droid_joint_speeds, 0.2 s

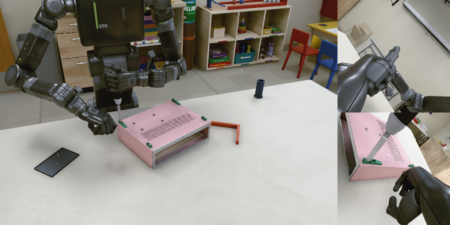R joints 16 36 -33 104 65 -58 -40, 399 -118 100, 9 13 -99, 37 92 15, 4, tips 17 33 106, 18 61 107, 7 43 74, -10 41 66, -21 39 60. L joints 7 14 -32 109 102 -48 13, 292 -94 314, -53 -84 9, -85 52 -12, 0, tips 65 -95 80, 21 -41 77, 5 -34 69, -11 -32 68, -29 -46 76. Torso joints 394. Base. Camera 1390 -193 792, -81 27 -52, 32 95 0

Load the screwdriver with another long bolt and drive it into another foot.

[0.00, 0.00, 0.00, 0.00, 0.00, 0.00, 0.00, 0.97, 0.000, 0.000, 0.000, 0.000, 0.000, 0.000, 0.000, 0.000, 0.000, 0.000, 0.000, 0.000, 0.000, 0.000, 0.000, 0.00, 0.02, 0.02, 0.00, 0.02, -0.01, -0.01, 1.00, 0.000, 0.000, 0.000, 0.000, 0.000, 0.000, 0.000, 0.000, 0.000, 0.000, 0.000, 0.000, 0.000, 0.000, 0.000, 0.000, 0.000, 0.000, 0.00]
